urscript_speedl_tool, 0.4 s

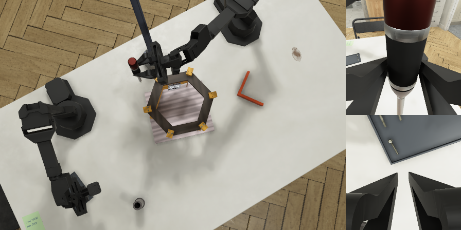R -369 1341 -97, 12 99 2, -37 3 93, 12. L -127 1027 354, -92 34 -20, -20 3 98, 30. Camera 1414, 0 98 19, 100 0 0

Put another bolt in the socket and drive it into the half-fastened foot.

speedl(in_tool([0.133, -0.016, 0.045, -0.11, 0.25, -0.55]), a=5) # right
rq_move(210) # right
speedl(in_tool([-0.096, 0.026, -0.103, -0.30, 0.07, 0.07]), a=5) # left
rq_move(157) # left
